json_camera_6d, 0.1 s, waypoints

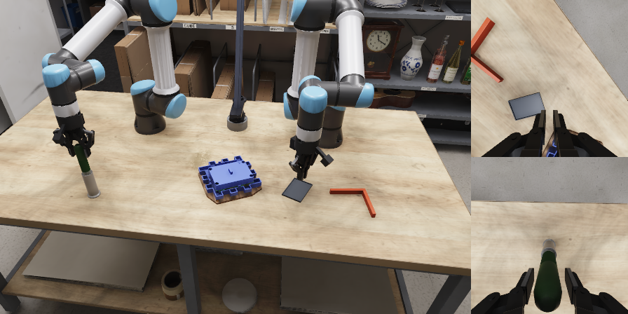R -540 -22 1217, 0 82 57, -99 -6 10, 47. L 222 52 1164, 0 79 61, -75 41 -52, 11. Camera 917, 0 -80 -60
{"right": {"position": [-0.540, -0.022, 1.217], "rotation": [-0.120, 0.564, -0.817, -0.993, -0.065, 0.101], "gripper": 0.047}, "left": {"position": [0.222, 0.052, 1.164], "rotation": [0.664, 0.457, -0.592, -0.748, 0.409, -0.523], "gripper": 0.011}}

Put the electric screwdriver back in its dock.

{"right": {"position": [-0.539, -0.056, 1.194], "rotation": [-0.121, 0.564, -0.817, -0.993, -0.068, 0.100], "gripper": 0.047}, "left": {"position": [0.222, 0.051, 1.164], "rotation": [0.665, 0.464, -0.586, -0.747, 0.407, -0.526], "gripper": 0.011}}
